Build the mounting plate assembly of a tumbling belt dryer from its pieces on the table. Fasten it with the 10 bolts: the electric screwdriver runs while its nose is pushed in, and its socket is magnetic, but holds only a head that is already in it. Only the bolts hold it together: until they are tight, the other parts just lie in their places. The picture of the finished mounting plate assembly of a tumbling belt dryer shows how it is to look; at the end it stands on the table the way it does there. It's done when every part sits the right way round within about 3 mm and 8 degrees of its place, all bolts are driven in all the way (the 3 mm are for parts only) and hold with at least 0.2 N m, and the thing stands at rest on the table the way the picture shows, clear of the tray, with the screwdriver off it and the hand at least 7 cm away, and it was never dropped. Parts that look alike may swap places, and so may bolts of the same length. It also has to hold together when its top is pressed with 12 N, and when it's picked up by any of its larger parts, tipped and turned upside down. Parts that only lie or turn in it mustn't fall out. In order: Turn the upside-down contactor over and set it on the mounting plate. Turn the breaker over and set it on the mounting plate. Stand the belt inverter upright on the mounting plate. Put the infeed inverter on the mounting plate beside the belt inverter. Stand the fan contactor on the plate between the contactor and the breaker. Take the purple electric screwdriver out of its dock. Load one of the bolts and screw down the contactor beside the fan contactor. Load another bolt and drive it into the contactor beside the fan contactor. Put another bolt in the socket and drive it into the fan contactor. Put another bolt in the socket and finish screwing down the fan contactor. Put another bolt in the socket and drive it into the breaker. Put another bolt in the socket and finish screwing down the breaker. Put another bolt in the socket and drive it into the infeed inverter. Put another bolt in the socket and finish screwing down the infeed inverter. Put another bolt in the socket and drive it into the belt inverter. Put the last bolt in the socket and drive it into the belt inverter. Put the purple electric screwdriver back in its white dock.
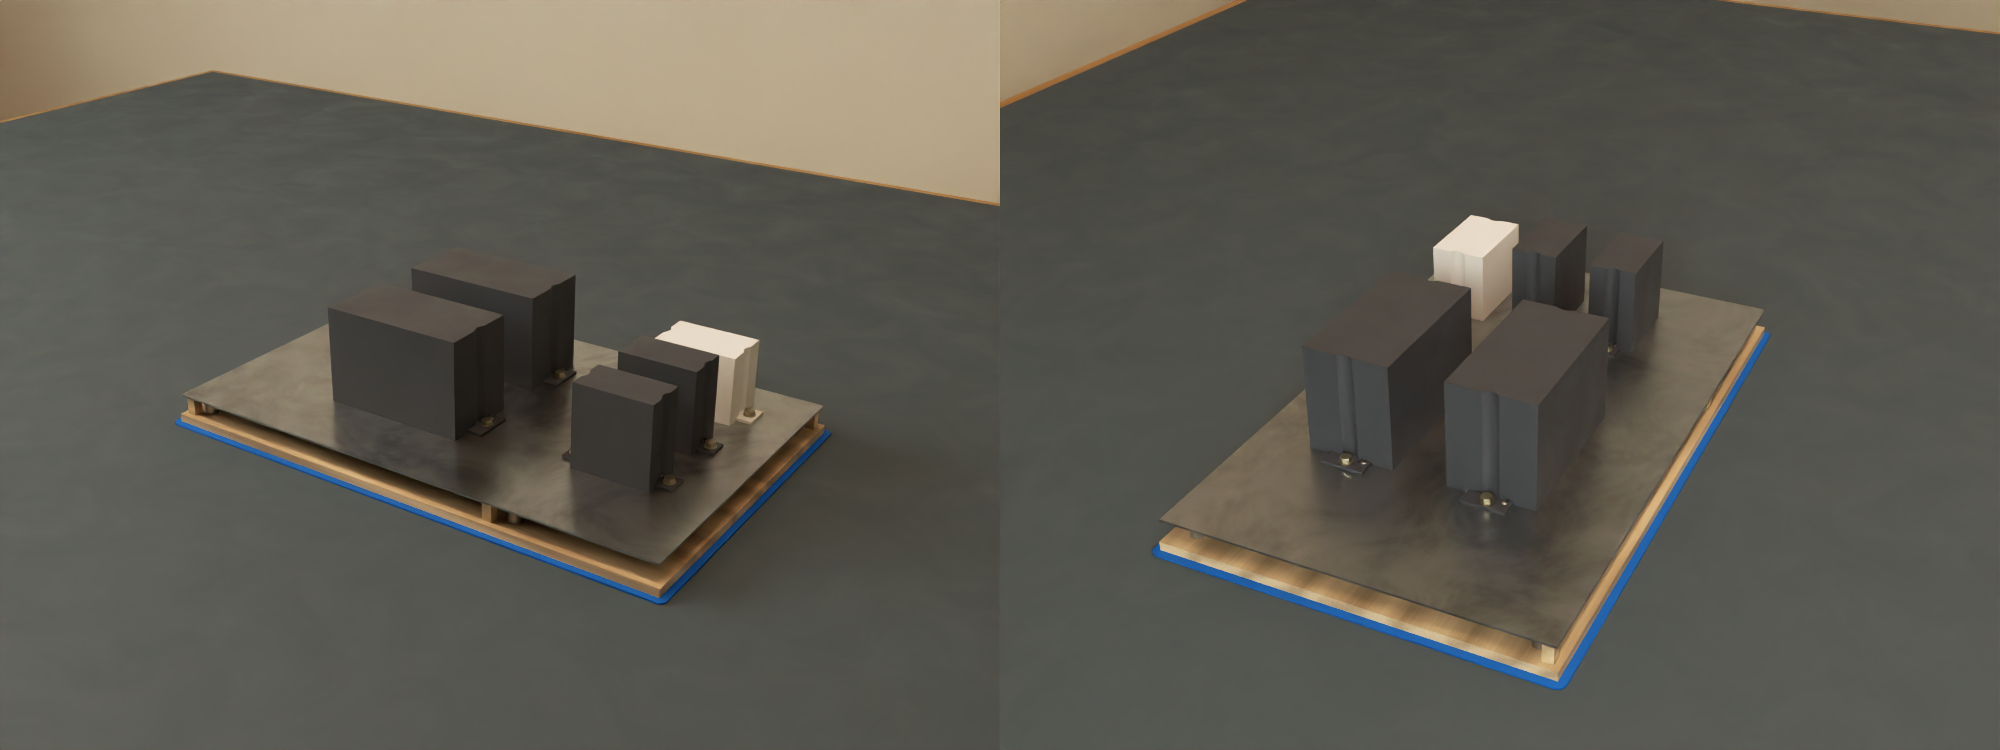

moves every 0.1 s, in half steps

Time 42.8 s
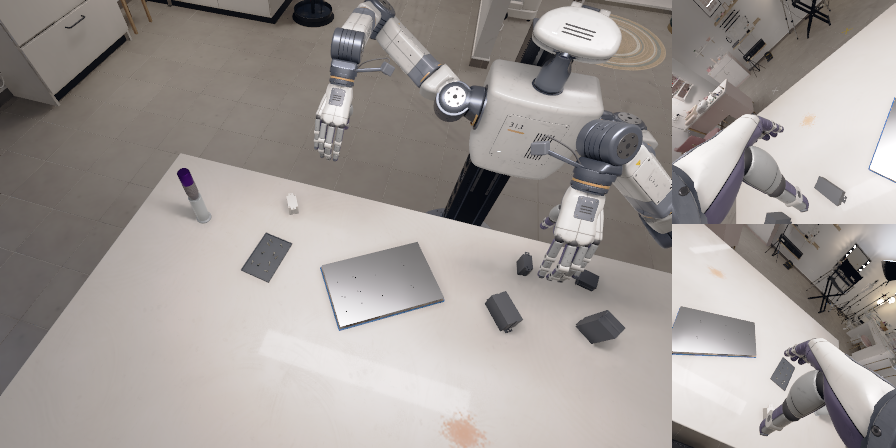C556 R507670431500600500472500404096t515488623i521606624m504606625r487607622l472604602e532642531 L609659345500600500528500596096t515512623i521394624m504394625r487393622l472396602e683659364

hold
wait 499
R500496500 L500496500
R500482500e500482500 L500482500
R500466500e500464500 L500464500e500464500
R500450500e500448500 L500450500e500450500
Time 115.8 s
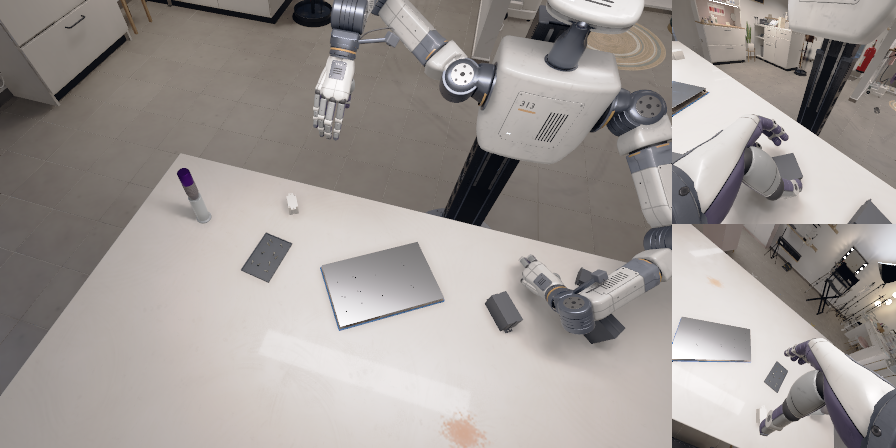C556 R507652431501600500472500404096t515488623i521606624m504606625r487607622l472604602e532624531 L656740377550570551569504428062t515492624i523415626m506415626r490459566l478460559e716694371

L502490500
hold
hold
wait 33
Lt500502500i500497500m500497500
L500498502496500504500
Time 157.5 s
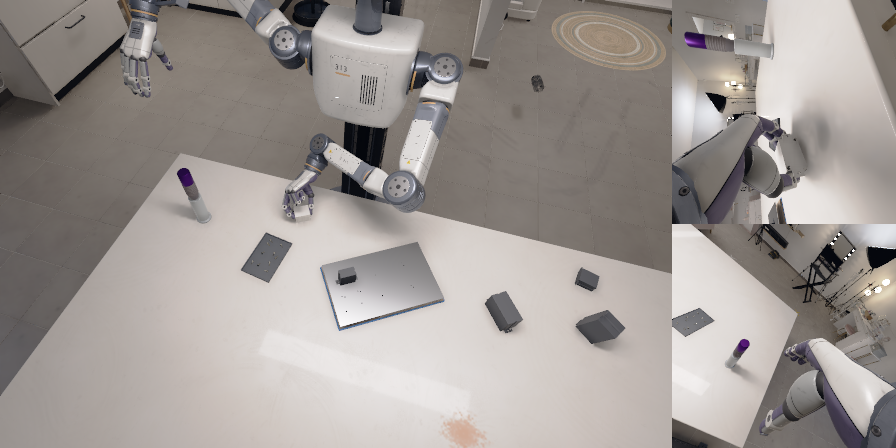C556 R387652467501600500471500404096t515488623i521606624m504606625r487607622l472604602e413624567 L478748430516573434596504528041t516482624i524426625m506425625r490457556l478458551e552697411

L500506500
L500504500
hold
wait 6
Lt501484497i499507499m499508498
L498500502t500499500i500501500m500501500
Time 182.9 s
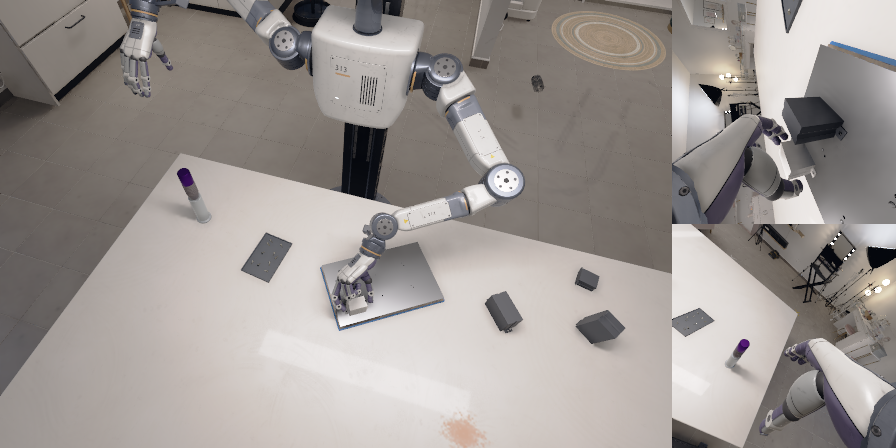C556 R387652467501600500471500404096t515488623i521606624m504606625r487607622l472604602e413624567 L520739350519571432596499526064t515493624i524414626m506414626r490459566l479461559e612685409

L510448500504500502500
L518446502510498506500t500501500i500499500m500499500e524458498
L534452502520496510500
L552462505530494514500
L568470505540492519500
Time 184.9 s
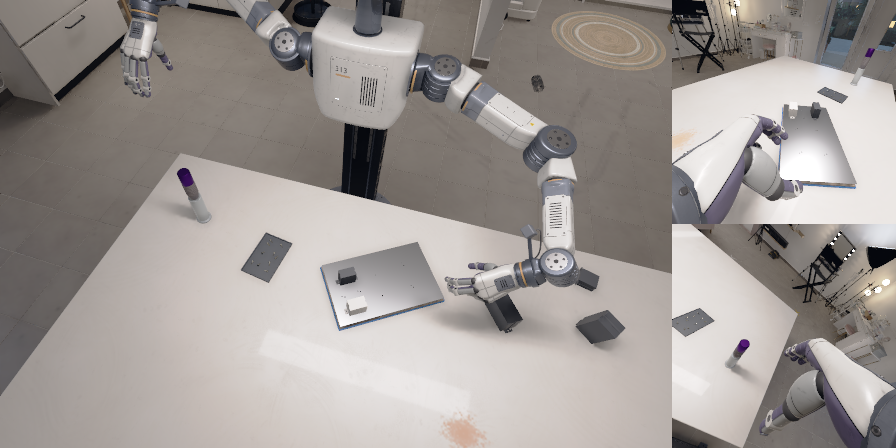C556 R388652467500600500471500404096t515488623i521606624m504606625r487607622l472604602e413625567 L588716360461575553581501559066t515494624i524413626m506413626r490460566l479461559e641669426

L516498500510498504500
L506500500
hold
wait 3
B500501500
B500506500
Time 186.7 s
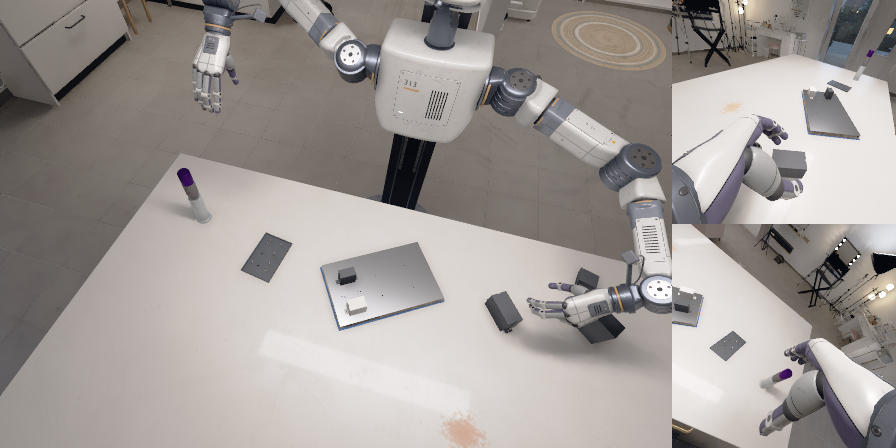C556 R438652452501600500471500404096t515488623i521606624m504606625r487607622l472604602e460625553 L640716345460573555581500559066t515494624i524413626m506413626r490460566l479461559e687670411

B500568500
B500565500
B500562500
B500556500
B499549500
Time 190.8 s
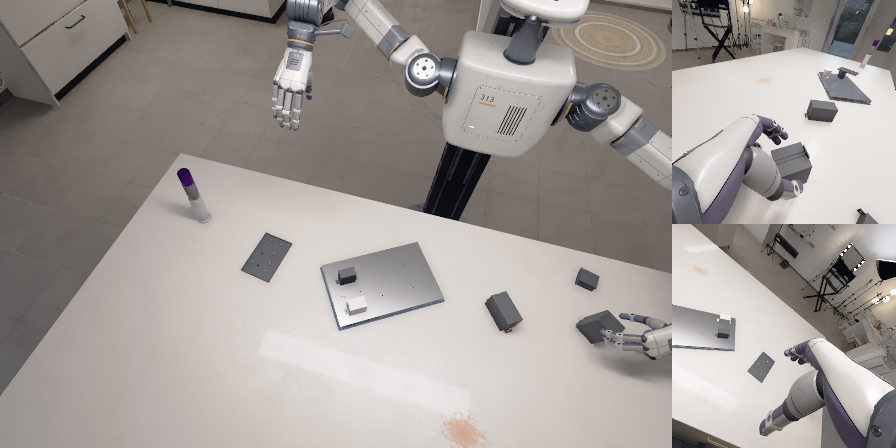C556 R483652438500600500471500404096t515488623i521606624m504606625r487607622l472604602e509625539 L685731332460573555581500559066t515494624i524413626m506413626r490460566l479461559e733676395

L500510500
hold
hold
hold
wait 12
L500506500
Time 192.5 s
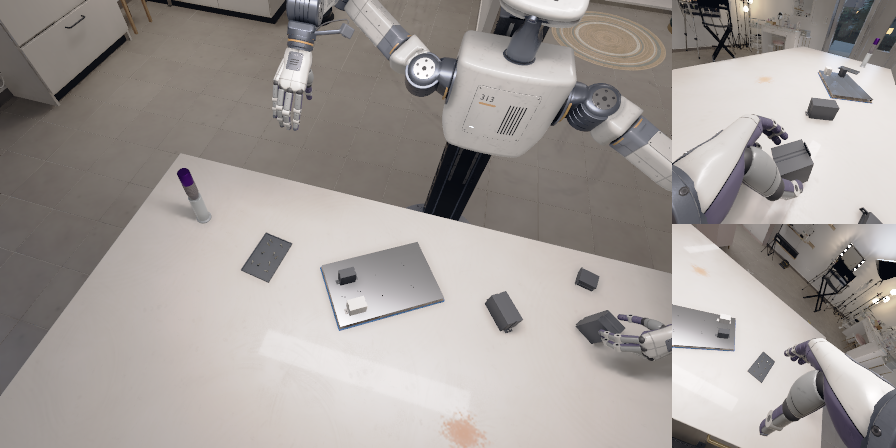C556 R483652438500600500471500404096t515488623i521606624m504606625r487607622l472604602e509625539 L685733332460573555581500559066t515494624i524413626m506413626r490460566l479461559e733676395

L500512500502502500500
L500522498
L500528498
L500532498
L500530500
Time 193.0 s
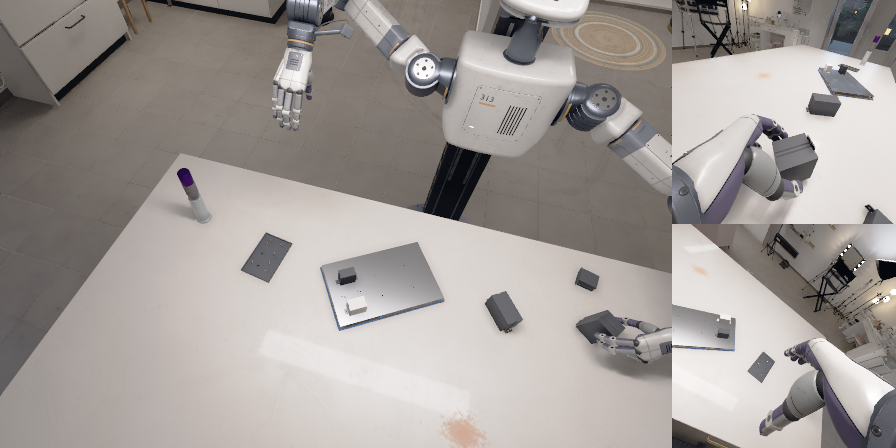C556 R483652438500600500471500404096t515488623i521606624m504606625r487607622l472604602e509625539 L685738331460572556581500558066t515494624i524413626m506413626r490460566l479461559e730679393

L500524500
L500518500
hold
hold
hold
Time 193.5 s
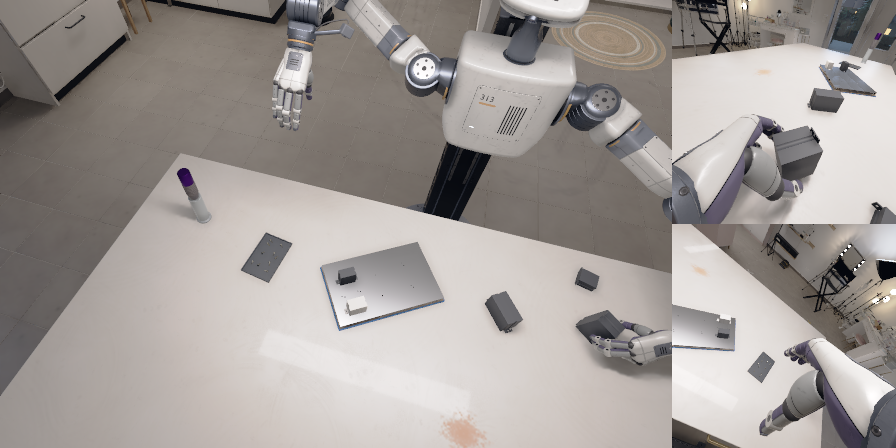C556 R483652438500600500471500404096t515488623i521606624m504606625r487607622l472604602e509625539 L685742331460572556581500558066t515494624i524413626m506413626r490460566l479461559e729681393

Lt500488500i500511500m500512500
hold
Lt500489500i500511500m500512500
Lt500490500i500512500m500512500
Lt500501500i500502500m500501500
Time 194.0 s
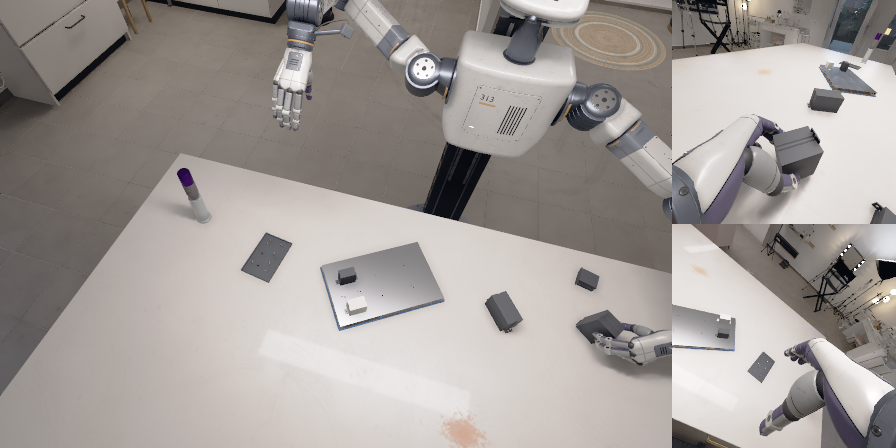C556 R483652438501600500471500404096t515488623i521606624m504606625r487607622l472604602e509625539 L685742331460572556581500558042t515483625i524426626m506426627r490460566l479461559e729681393

Lt501488497i499505498m500506497r500500499l500500499
Lt502473493i499510497m500511495r500500497l500500497
Lt503465489i498516496m499517494
Lt503467490r500500497l501499497
Lt503466489i498519496m499520494r500500497l501499498
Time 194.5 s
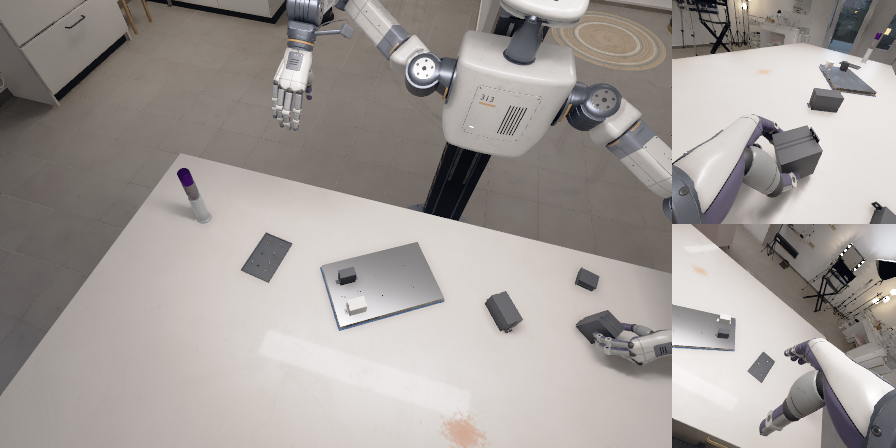C556 R483652438500600500471500404096t515488623i521606624m504606625r487607622l472604602e509625539 L685742332460572556581500558040t515480624i523426625m506426625r490460562l479460556e729681393

Lr500500497l501499498
Lr500500497l500500498
Lm500519493r500500497l500500498
Ll500500498
Lr500499498l500499498
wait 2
Lr499499499l500499499
hold
Lr500499499
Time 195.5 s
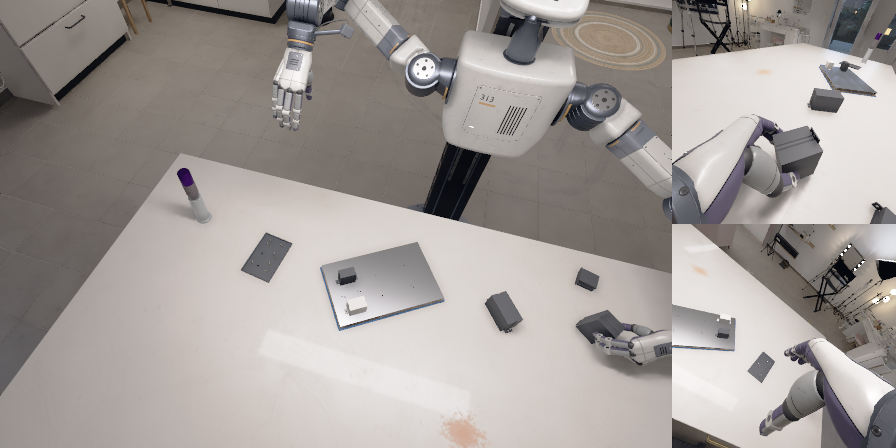C556 R483652438501600500471500404096t515488623i521606624m504606625r487607622l472604602e509625539 L685742331460572556581500558040t515481624i523426625m506426626r490458556l478458551e729681393

Lr500498499
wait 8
L500498500
L500490500
L498478500498502500500e508482502
L490464502494504502500
L478452508490508504500t503465488
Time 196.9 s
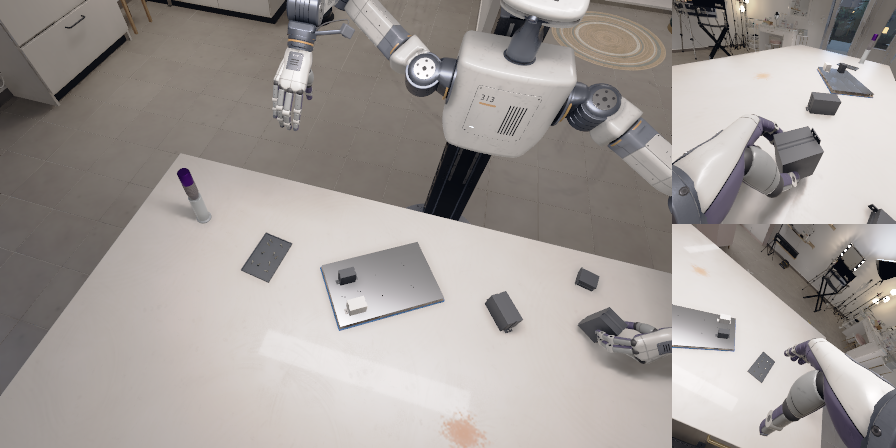C556 R483652438500600500471500404096t515488623i521606624m504606625r487607622l472604602e509625539 L684737332461574555582502557039t515481624i523426625m506426625r490457556l478458551e731679393

L462444518482512506500
L446444527476518510500
L429452539470522512500
L419466547466526512500
L411480555464526514500e518490520
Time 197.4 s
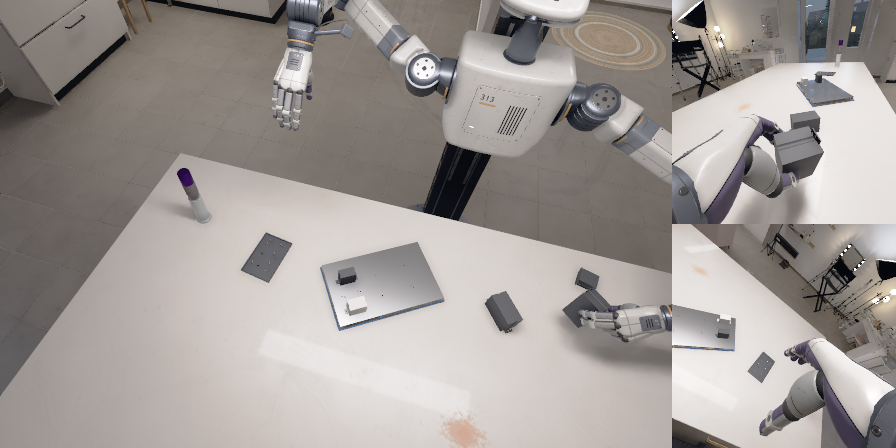C556 R483652438501600500471500404096t515488623i521606624m504606625r487607622l472604602e509625539 L668727340463583542590521538039t515481624i523426625m506426625r490457556l478458551e737674399

L409492561464526514500
L411496567464528514500
L413498569464528514500
L411498569462528514500
L411498567464526514500e498508498
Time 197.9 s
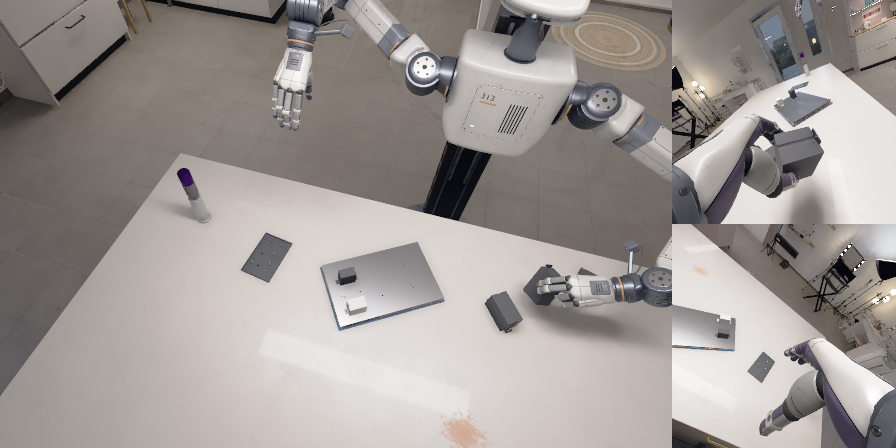C556 R483652438500600500471500404096t515488623i521606624m504606625r487607622l472604602e509624539 L645726356461589523592538505039t515481624i523427625m506427625r490457556l478458551e739675402

L411500567464526514500
L411500565464528514500
L409498561464528514500
L405498553464526514500e466524472
L405496541464526514500
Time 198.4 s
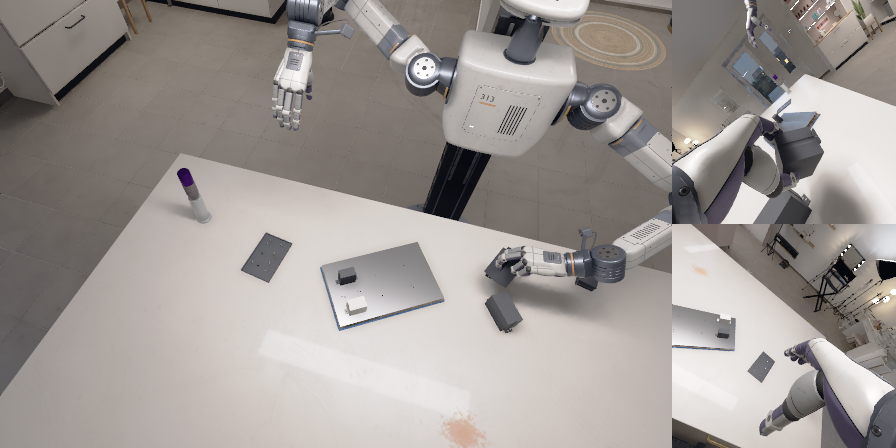C556 R483652438500600500471500404096t515488623i521606624m504606625r487607622l472604602e509625539 L621726371454589504584545470039t515481624i523427625m506427625r490457556l478458551e734680398

L406496529464526512500
L402498521462528512500e437530453
L398500513462528514500
L398502509464526514500
L398502509464526514500e415526457
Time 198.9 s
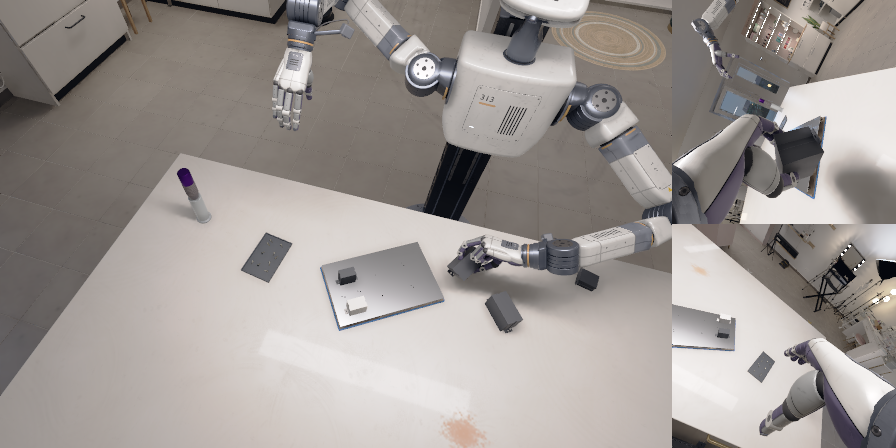C556 R483652438500600500471500404096t515488623i521606624m504606625r487607622l472604602e509625539 L595726374444582488568538438039t515481624i523427625m506427625r490457556l478458551e718688387

L398500509462526512500
L396496507462528512500
L394498509464528512500e402518469
L394500509464528514500
L396504511462526514500t503465489
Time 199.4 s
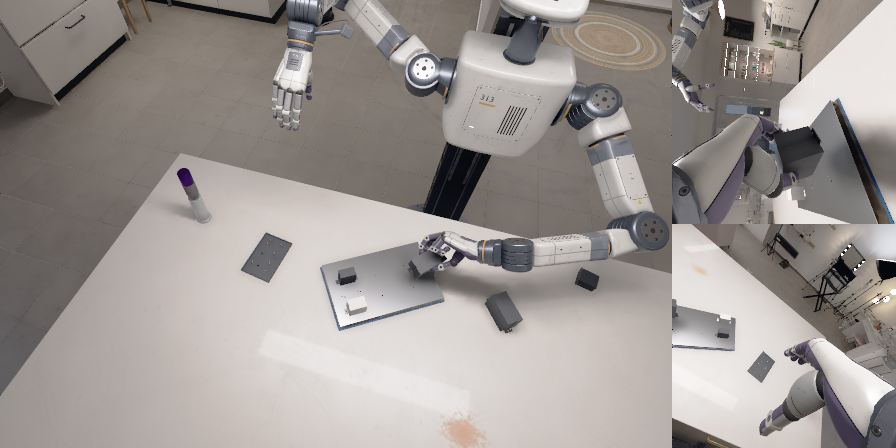C556 R483652438500600500471500404096t515488623i521606624m504606625r487607622l472604602e509625539 L568726376431569478547520414039t515481624i523427625m506427625r490457556l478458551e693693378

L402506515464526514500e406512489
L412508519466524512500
L428512519472520510500
L448522517480514508500
L468530512486508504500
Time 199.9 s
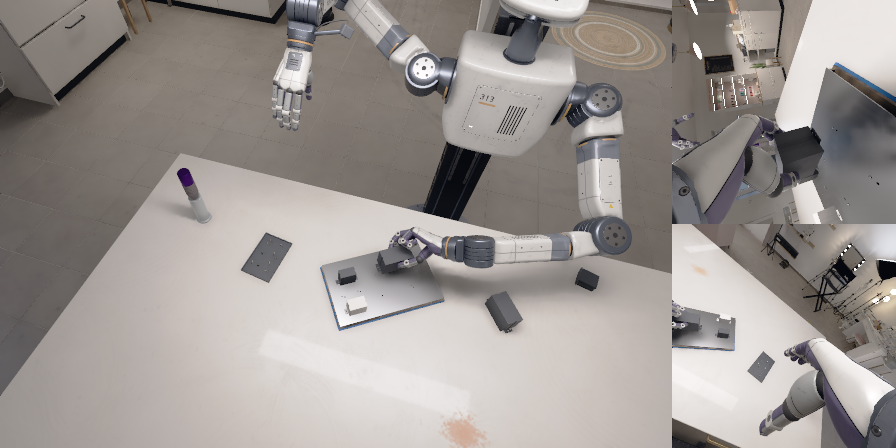C556 R483652438500600500471500404096t515488623i521606624m504606625r487607622l472604602e509625539 L549730380422557476530501405039t516481624i523427625m506427625r490457556l478458551e673697378

L486534506494504502500
L496532502
L500526502
L500514500498500500500
hold
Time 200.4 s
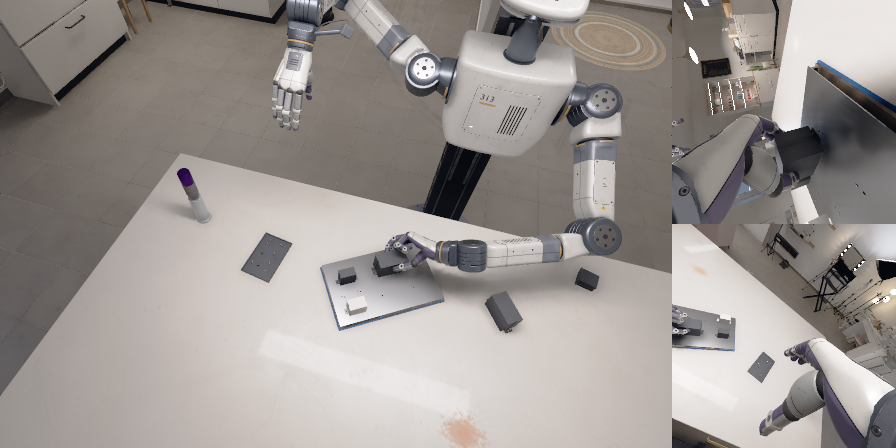C556 R483652438500600500471500404096t515488623i521606624m504606625r487607622l472604602e509625539 L547736381421556476528499404039t516481624i523427625m506427625r490457556l478458551e671701380

hold
hold
hold
hold
Lt502465489
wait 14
Lt501465489
hold
hold
hold
L500502500
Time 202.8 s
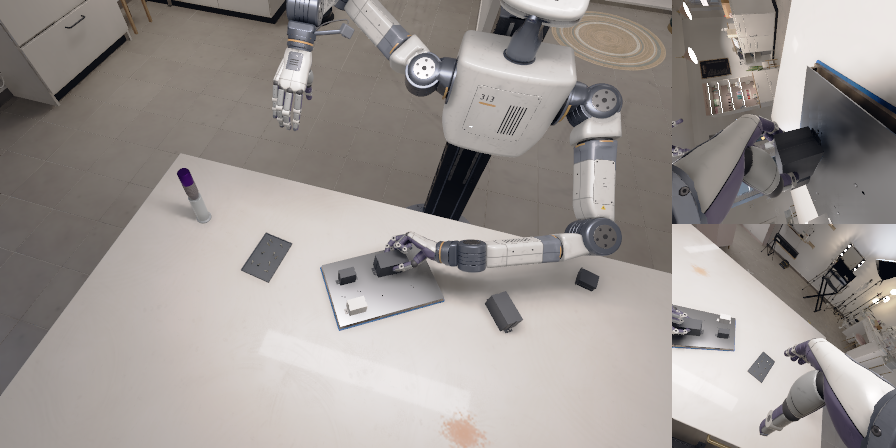C556 R483652438501600500471500404096t515488623i521606624m504606625r487607622l472604602e509625539 L547736381421556476529498404039t515481624i523427625m506427625r490457556l478458551e671701380

L500504500502500498500t502465489
L500506500502500496500
L500506500
L500508500500500498500
L502508500
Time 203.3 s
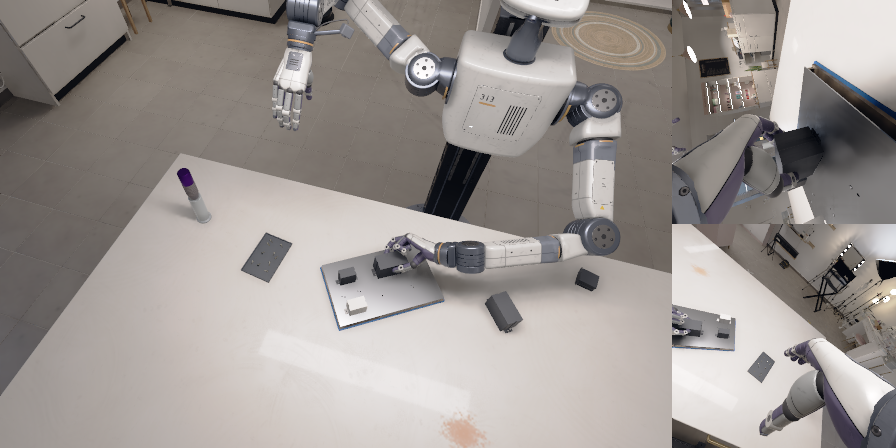C556 R483652438501600500471500404096t515488623i521606624m504606625r487607622l472604602e509625539 L547738381422558476529499404039t515481624i523427625m506427625r490457556l478458551e670701380

L502506500
L502504500
L500504500
hold
hold
Lt503465489
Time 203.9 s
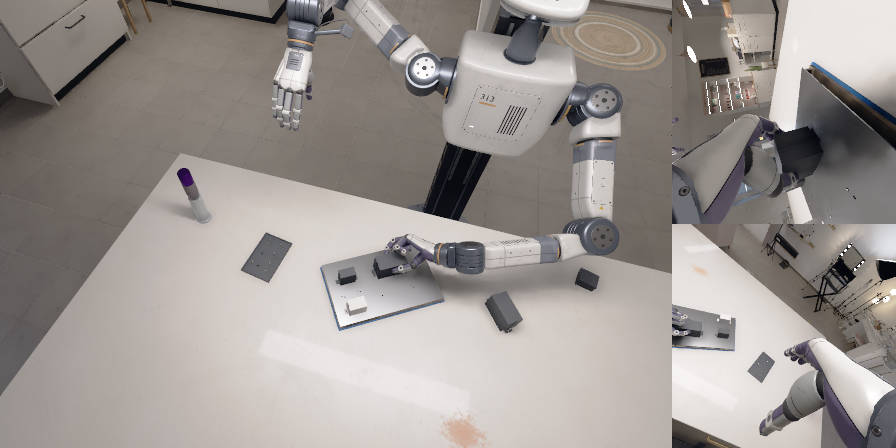C556 R483652439500600500471500404096t515488623i521606624m504606625r487607622l472604602e509625539 L548739381422558476529499404040t514481624i523427625m505427625r490457556l478458551e670702380

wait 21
L500504500t502470492i499515497m499516495
Lt501487498i500506499m500507498
Lt500501500i500499500m500499500
Lt500502500i500497500m501497500
Lt500504500i500495500m500495500
Lt501507500i500492500m500492500r500502504l500501503
Lt501505500i500495500m500495500r500501503
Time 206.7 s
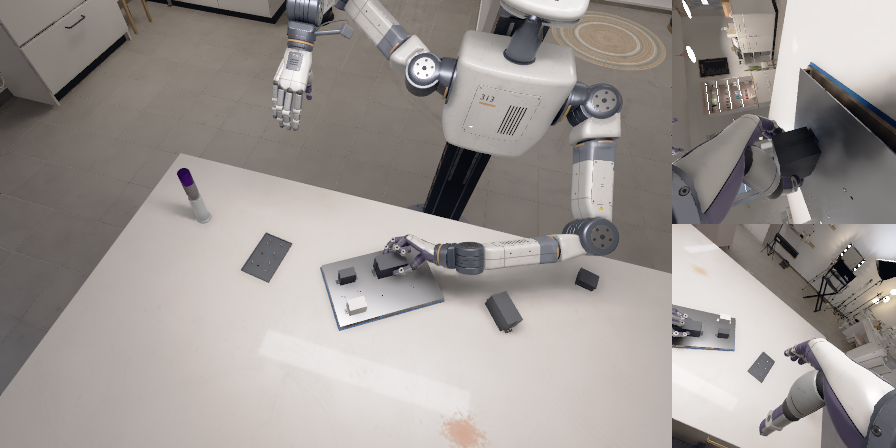C556 R483652438500600500471500404096t515488623i521606624m504606625r487607622l472604602e509625539 L548740381422558476529499404054t515488624i523419626m506419626r490458558l478459552e670702380

L500498500t500502500i500498500m500498500r500502507l501502506
Lt500499500l500501503
Li500501500r500500504l500500503
Lt500499500r500500502l500500502
L500494500t500499500r500500502e500490492
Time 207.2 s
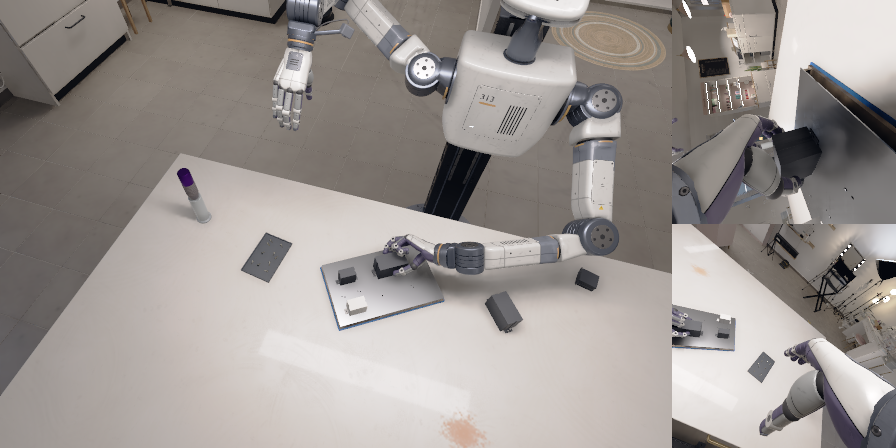C556 R483652438500600500471500404096t515488623i521606624m504606625r487607622l472604602e509625539 L548739381422558476529499404054t515488624i523419626m506419626r490459564l478460558e670702380

L500486500
L502472500l500500501
L504460500
L510452496502500496500
L516452492502500492500t500504500i500496500m500497500l500501501
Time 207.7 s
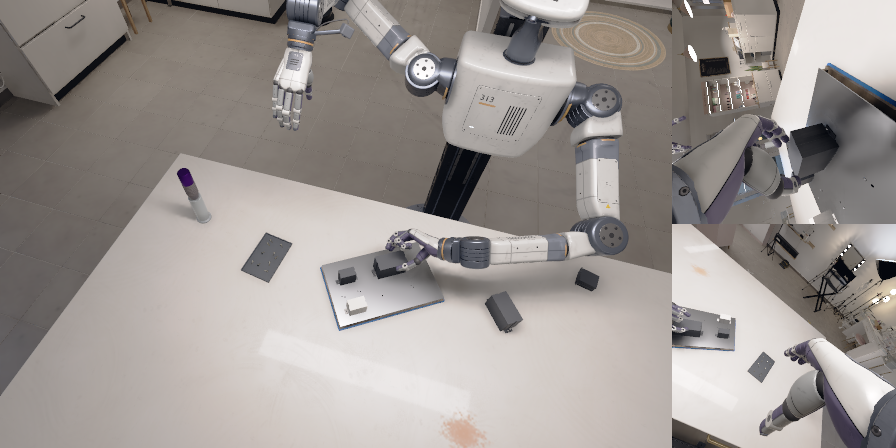C556 R483652438501600500471500404096t515488623i521606624m504606625r487607622l472604602e509625539 L549731380423560476529499404054t515488624i523419626m506419626r490459565l478460559e671697377

L532458484504502488500t500516500i500484500m500485500
L552470477506500482500t500521500i500478500m500476500e530456480
L570482469508500476500t500519498
L580490465508500470500
L585496461510500468500i500496499
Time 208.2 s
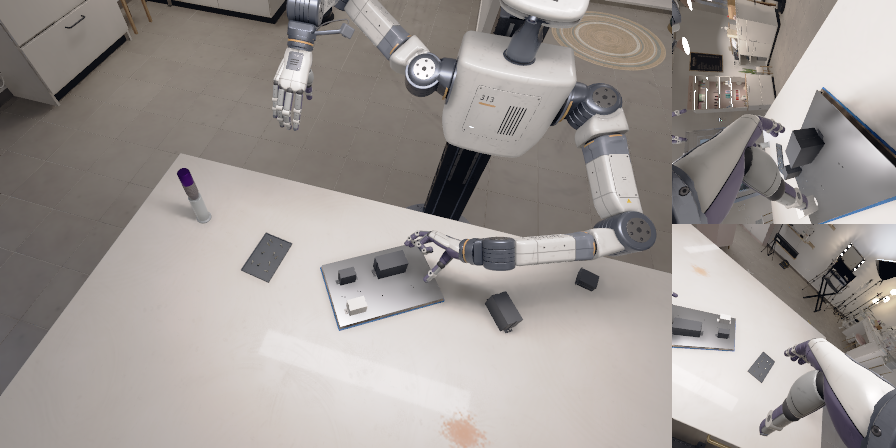C556 R483652438501600500471500404096t515488623i521606624m504606625r487607622l472604602e509625539 L565725373436575480528499404096t515511623i523396625m506394626r490459565l478461560e679687373

L587498457510500468500e536458490
L587500457510500468500
L589500457510500466500
L589502457510498466500
L587504457510498468500e520470496
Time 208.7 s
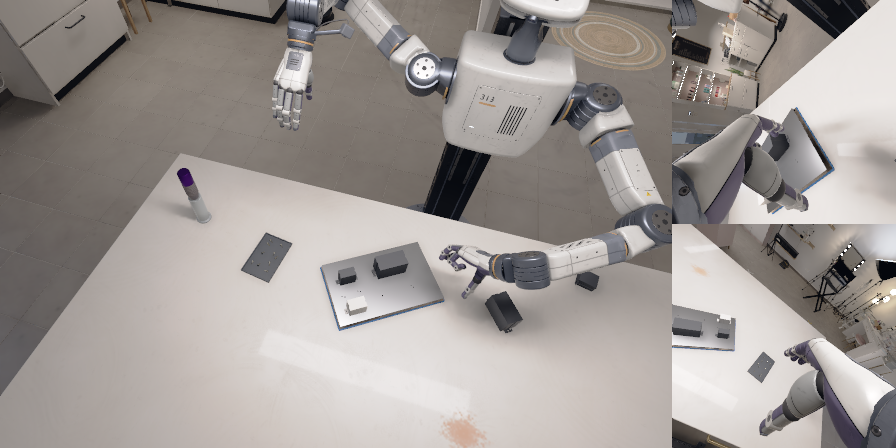C556 R483652438501600500471500404096t515488623i521606624m504606625r487607622l472604602e509625539 L589726363460591487529499404096t515512623i523394624m506394626r490459565l478461560e687678371

L587504455510500468500
L585502457510500468500
L587500457510500466500
L585500459510500466500e504474496
L578506463508500470500
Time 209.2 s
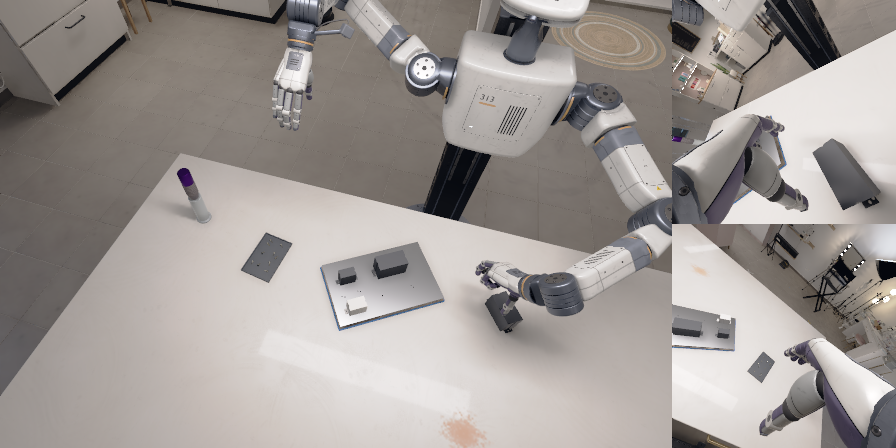C556 R483652438500600500471500404096t515488623i521606624m504606625r487607622l472604602e509625539 L612727352486599496529500404096t515512623i523394624m506394626r490459565l478461560e690672371

L570512467508500474500
L554520475506500478500
L536524482504500484500
L520526490
L508522494
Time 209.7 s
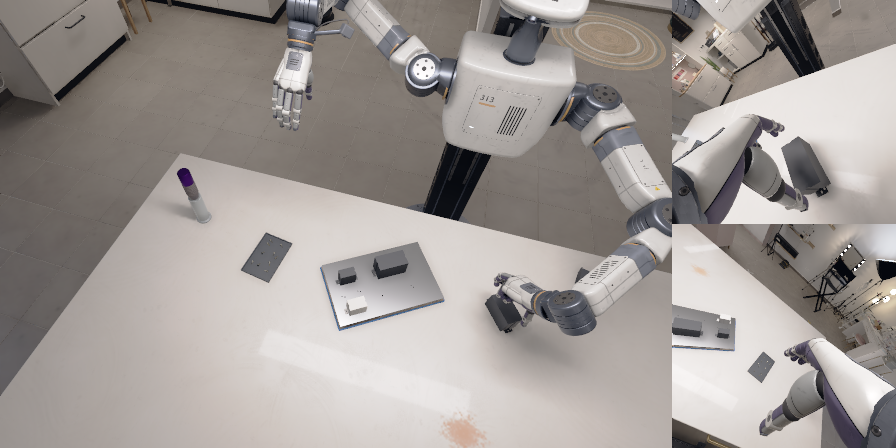C556 R483652438501600500471500404096t515488623i521606624m504606625r487607622l472604602e509625539 L623732347500600500529500404096t515512623i523394624m506394626r490459565l478461560e689672370

hold
L500504500
hold
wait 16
L500502500
L500508500500500498500
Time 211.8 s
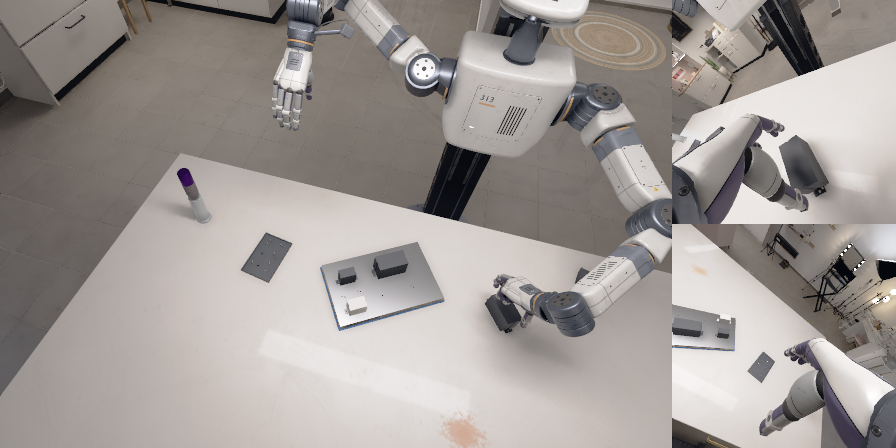C556 R483652438500600500471500404096t515488623i521606624m504606625r487607622l472604602e509625539 L623733347500600500529500404096t515512623i523394624m506394626r490459565l478461560e689673371

L500516500
L500524500e494504500
L500528498
L500532500
L500530502
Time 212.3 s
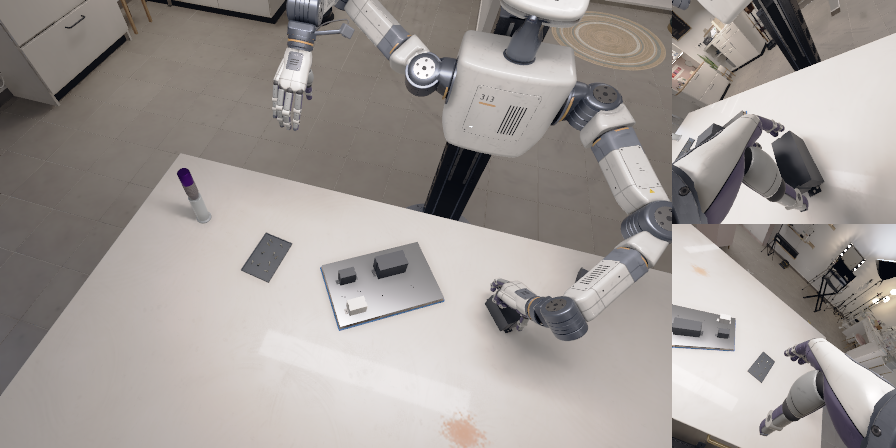C556 R483652438500600500471500404096t515488623i521606624m504606625r487607622l472604602e509625539 L623740347501600500529500404096t515512623i523394624m506394626r490459565l478461560e688675371

L500522500
L500514498
L500508500
hold
hold
Lt500486502i500508502m500508500
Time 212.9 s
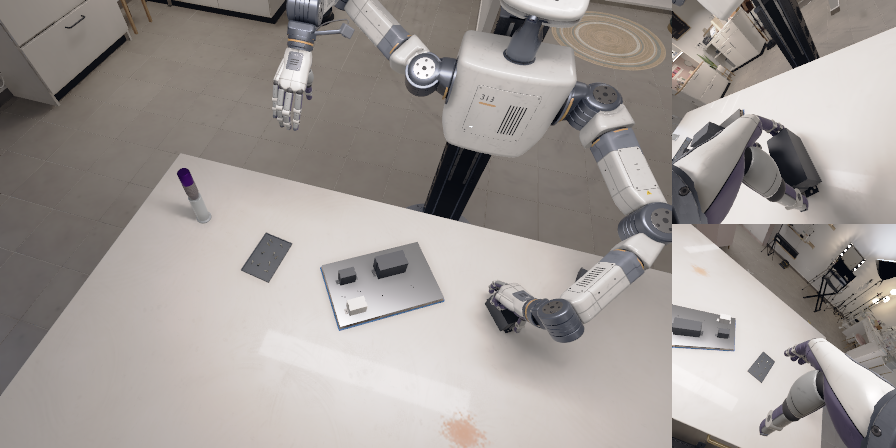C556 R483652438500600500471500404096t515488623i521606624m504606625r487607622l472604602e509625539 L623742347501600500529500404096t515512623i523394624m506394626r490459565l478461560e687677371

Lt500482502i500512502m500511500
Li500513501m500511500
Lt500501500i500497500m500511500
Lt500491501i500501501m500503500
Lt501476500i499510501m500509499r500500498l501499498
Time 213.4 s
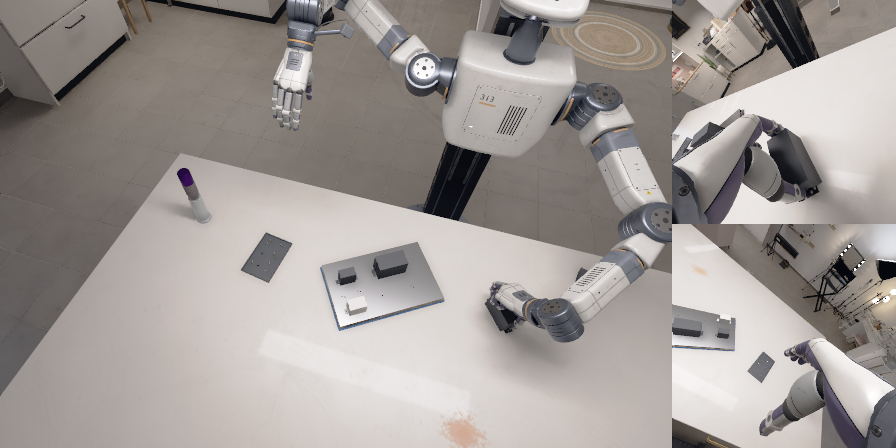C556 R483652439500600500471500404096t515488623i521606624m504606625r487607622l472604602e509625539 L623742347501600500529500404085t515502624i524399626m506405626r490459565l478461560e687677371

Lt502461497i499522502m500514499r500500497
Lt502460496i499521501m500516499l501499497
Lt502461496m500518499r500500497
Lr500500497l500500498
Ll500500498
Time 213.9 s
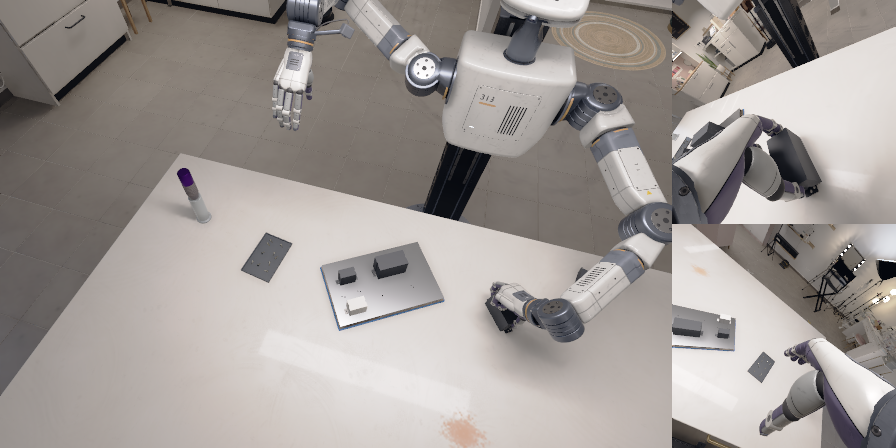C556 R483652438500600500471500404096t515488623i521606624m504606625r487607622l472604602e509625539 L623742347501600499529499404079t515499625i523405626m506405625r490459561l479460556e687676371

Lt502461495r500500497l500500498
Ll500499498
Lr500499497l500499498
Ll500499498
Ll500499498
Lr499499499
hold
Lr500499499
Lr500499499
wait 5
L500498500
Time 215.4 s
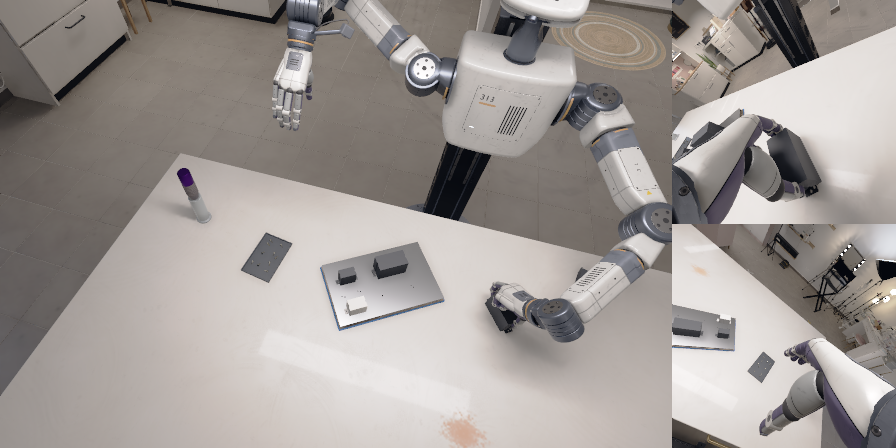C556 R483652438500600500471500404096t515488623i521606624m504606625r487607622l472604602e509625539 L623742347501600499529499404079t515498625i523404626m506405625r490457556l478458551e687676371

L500492502
L498482502502498500500
L492472502500494500500
L482464504500488500500
L462464508500476500500e500484496
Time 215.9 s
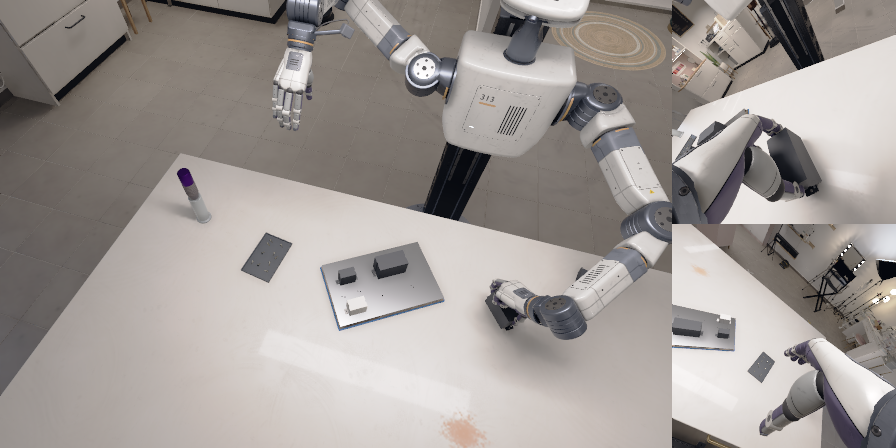C556 R483652438500600500471500404096t515488623i521606624m504606625r487607622l472604602e509625539 L621738347501600500533499406079t515498625i523404626m506404625r490457556l478458551e688675371

L442468511500466500500
L428476515500456500500
L418480519500450502500
L414486519500446502500e488494498
L412490519500444500500
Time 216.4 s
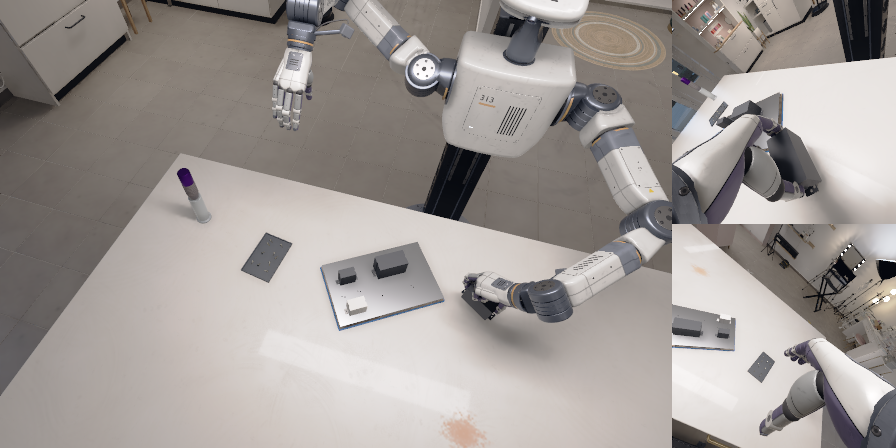C556 R483652438501600500471500404096t515488623i521606624m504606625r487607622l472604602e509625539 L603732351501600500566500425079t515498625i523404626m506404625r490457556l478458551e686673370

L412490517500442500500
L410490519500444500500
L412488517498444502500e472480494
L410486519498444502500
L412484519498442500500
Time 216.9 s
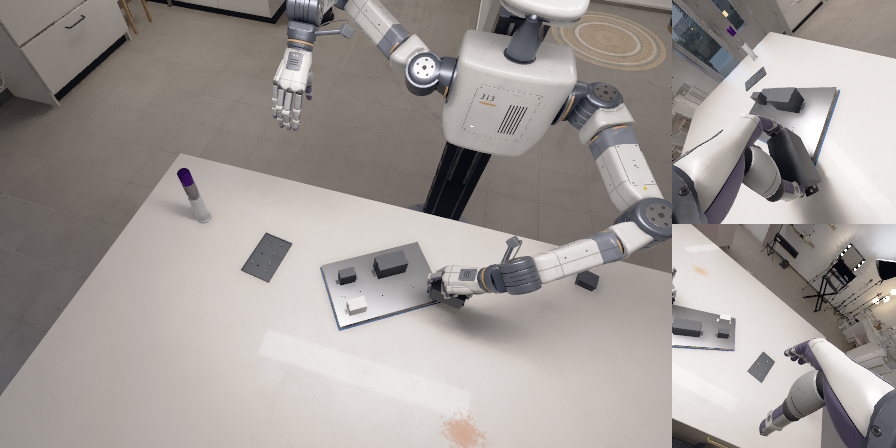C556 R483652438500600500471500404096t515488623i521606624m504606625r487607622l472604602e509624539 L581730356501600500594499465079t515498625i523404626m506404625r490457556l478458551e678670369

L410484521500444500500
L410486517498444502500e436454497
Re500504500 L412490515498446502500
L420492515498450502500m499519498e426456505
Re500510498 L434504513498458500500
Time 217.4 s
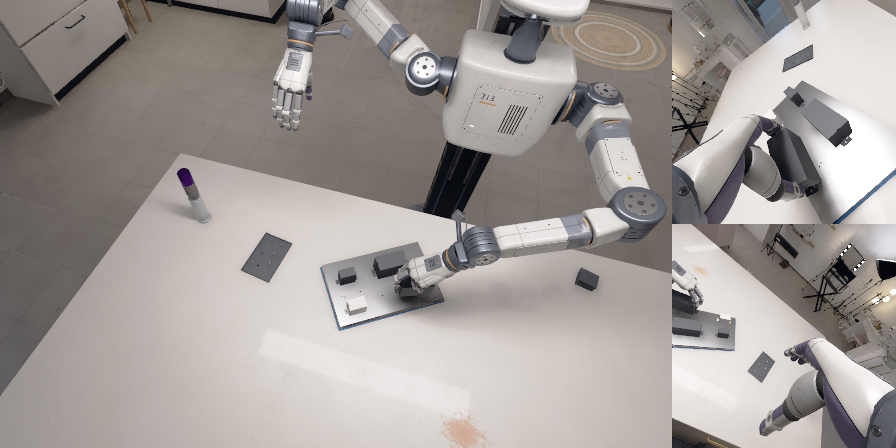C556 R483653438501600500471500404096t515488623i521606624m504606625r487607622l472604602e509624539 L559728361501600501599499512079t515498625i523404626m506404625r490457556l478458551e662661369

L452510507498470500500e446482509
Re500512498 L472530508500480500500
L486528504e478504504
L496536504500496500500
L500518500498498500500
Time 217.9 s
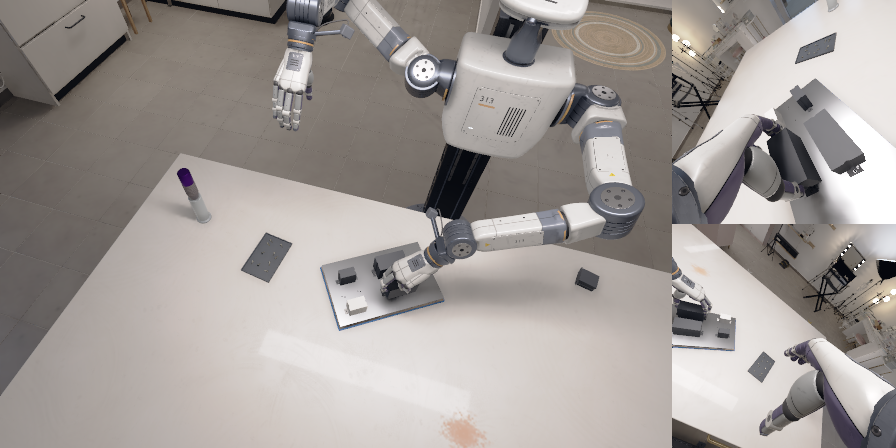C556 R483652438501600500471500404096t515488623i521606624m504606625r487607622l472604602e509626539 L551733362501600501596499528079t515498625i523404626m506404625r490457556l478458551e654660370

L502514500
L502506500
hold
hold
Li500517501
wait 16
Lm499519499
hold
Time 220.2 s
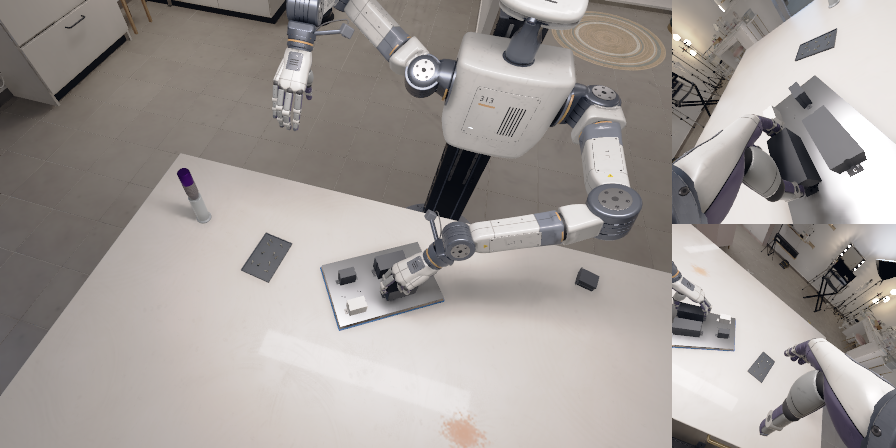C556 R483652438501600500471500404096t515488623i521606624m504606625r487607622l472604602e509626539 L551735362501600500596499528079t515498625i524404626m506404625r490457556l478458551e653661370

Lt503462496
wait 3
Lt502462495
hold
hold
L500500500t501462496
L500504500
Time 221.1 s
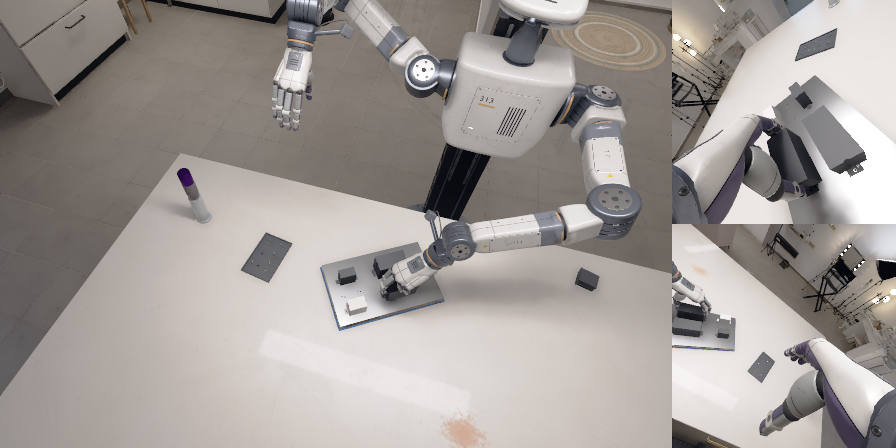C556 R483652438501600500471500404096t515488623i521606624m504606625r487607622l472604602e509626539 L551735362501600500596499528079t516498625i524404626m506404625r490457556l478458551e653661370

L500506500
L500506502
L500506502498500498500
L500508502
L500506502
